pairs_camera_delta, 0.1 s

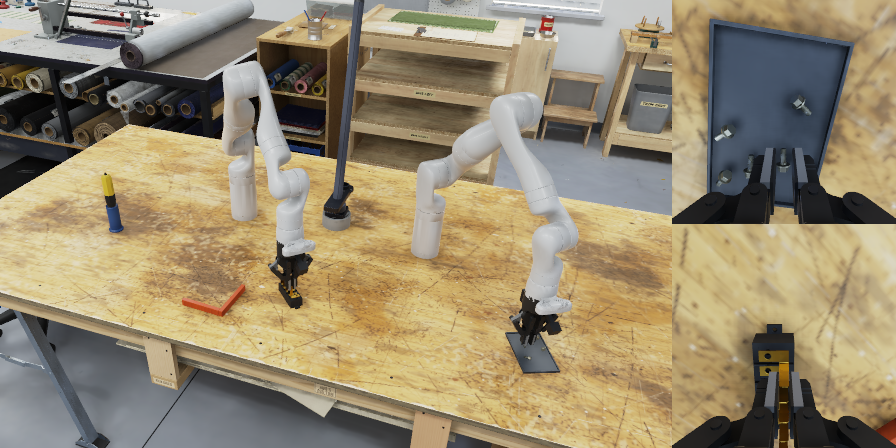R -127 161 1626, -3 85 52, -90 21 -39, 7. L 506 295 1512, -3 85 52, -98 9 -20, 11. Camera 1078, 3 -85 -53

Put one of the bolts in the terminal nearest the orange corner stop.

R: position x=+1 y=+0 z=+0 rotation rx=+0.2 ry=-0.1 rz=+0.2 grip=-7 | L: position x=+0 y=+1 z=+0 rotation rx=-0.1 ry=-0.1 rz=+0.0 grip=-1
